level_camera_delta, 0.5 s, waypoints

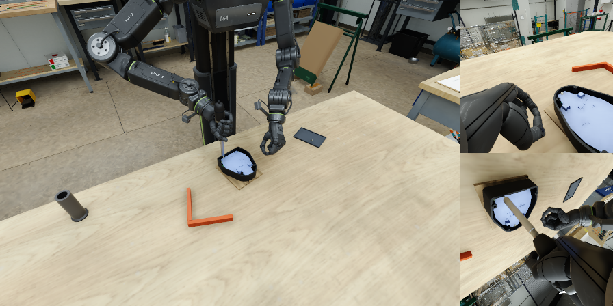R -21 448 524, 21 15 -97, 88 39 25, 0, tips 31 55 85, 16 29 61, 5 28 61, -7 24 59, -19 27 57. L 113 564 576, -48 85 -21, -41 0 91, 0, tips 14 -34 90, 17 -42 91, 5 -38 54, -9 -36 48, -18 -34 44. Base. Camera 617, -1 70 72, 100 1 0

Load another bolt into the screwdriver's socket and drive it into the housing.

R503501501500500501500t497507496i500510484m500508482r499512478l501506481 L500500500t500496498i500504498m500500500r500500500l500500501 B500500500
